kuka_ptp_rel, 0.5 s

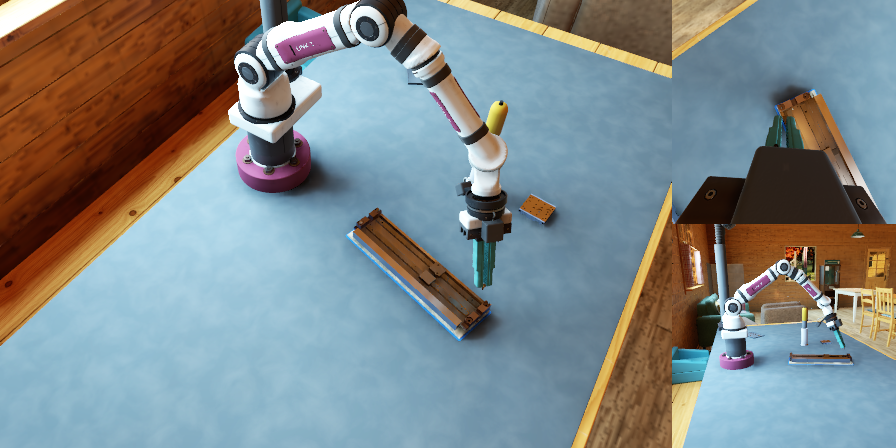R joints -1 49 86 -49 37 69, 541 -71 72, 32 -33 -89, -71 -70 0, 6. Camera 606 -670 946, -33 51 -80, 84 55 0

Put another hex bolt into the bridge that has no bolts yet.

PTP_REL {A1 0.66, A2 3.66, A3 -3.17, A4 -2.84, A5 -1.15, A6 3.10}
GRIP(0.1)
